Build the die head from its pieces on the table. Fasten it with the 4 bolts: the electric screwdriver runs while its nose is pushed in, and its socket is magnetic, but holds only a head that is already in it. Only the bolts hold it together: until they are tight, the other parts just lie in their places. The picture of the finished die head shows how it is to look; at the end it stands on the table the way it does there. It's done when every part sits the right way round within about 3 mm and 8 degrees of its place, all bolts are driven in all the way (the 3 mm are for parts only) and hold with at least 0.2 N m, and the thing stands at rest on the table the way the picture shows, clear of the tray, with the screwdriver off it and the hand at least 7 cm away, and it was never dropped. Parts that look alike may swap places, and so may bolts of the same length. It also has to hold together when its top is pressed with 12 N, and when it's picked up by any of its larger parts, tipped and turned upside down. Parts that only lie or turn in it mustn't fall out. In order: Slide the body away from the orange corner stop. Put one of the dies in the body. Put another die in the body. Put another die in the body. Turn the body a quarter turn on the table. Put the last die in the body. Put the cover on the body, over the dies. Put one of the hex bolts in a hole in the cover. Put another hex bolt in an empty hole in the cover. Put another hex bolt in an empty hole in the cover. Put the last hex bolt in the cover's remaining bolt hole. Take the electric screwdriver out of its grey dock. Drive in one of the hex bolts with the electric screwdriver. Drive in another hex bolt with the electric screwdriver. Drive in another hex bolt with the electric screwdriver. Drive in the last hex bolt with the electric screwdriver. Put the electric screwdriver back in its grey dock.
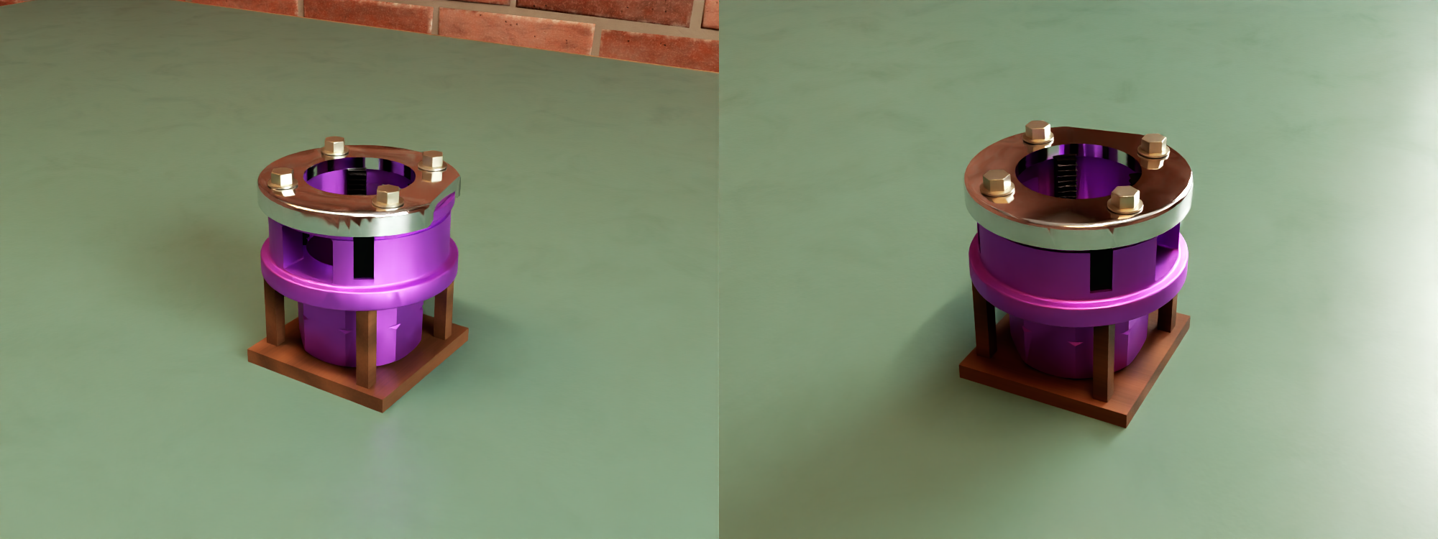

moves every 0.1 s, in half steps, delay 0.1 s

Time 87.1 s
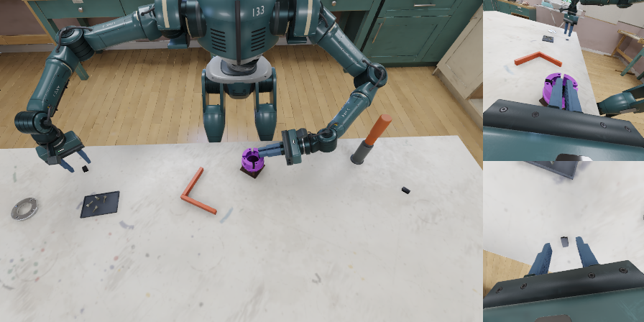C557 R352672359500600500423500437047e362603432 L509660360403525498498501600007e609631419

L500510498500500500500e498498496
L500506500502500500500
L500504500
hold
hold
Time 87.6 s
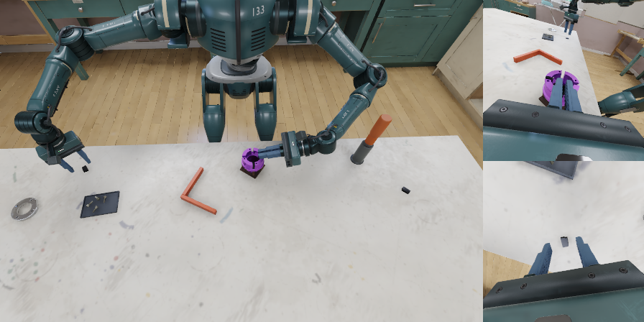C557 R352672359500600500423500437047e362603432 L509662360403525498499500600007e608631418

hold
hold
hold
hold
L500500498500500500514
L500500498500500500506
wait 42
R500500500500500500485
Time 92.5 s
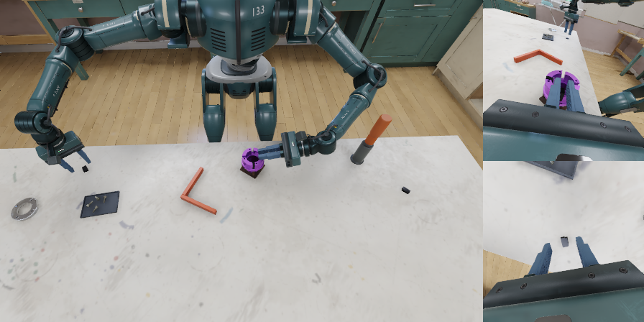C557 R352672359500600500423500437047e362603432 L509662360403525498499501600013e608631418

R500512500504502504500
R502530498513504511486
R502538498513504511500 L500500500
R500536500509502507500
R498524502
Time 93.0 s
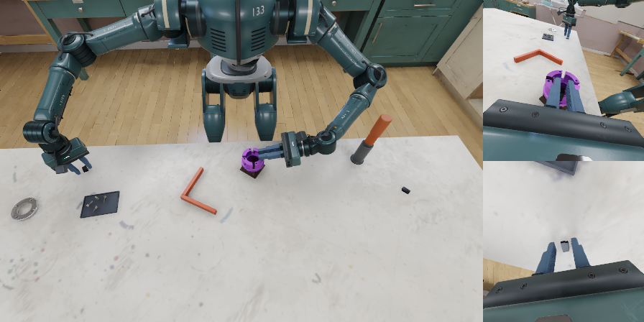C557 R352679359493599508421500439030e364606427 L509662360403525498499501600013e608631418

R500512500
hold
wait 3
R500500498
R502502498
R502504498
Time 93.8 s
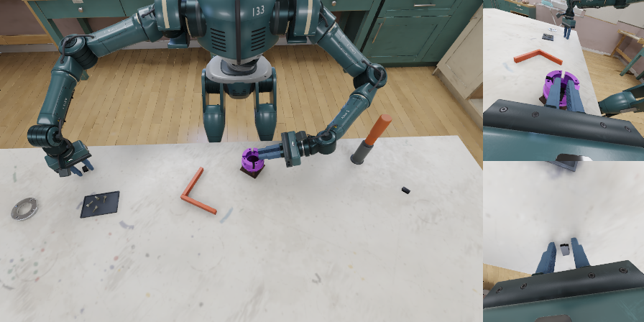C557 R352681359493599508421500438030e364607427 L509662360403525498499501600013e608631418

R502504498
R500504500
R500506500
R500506500
R500500500
hold
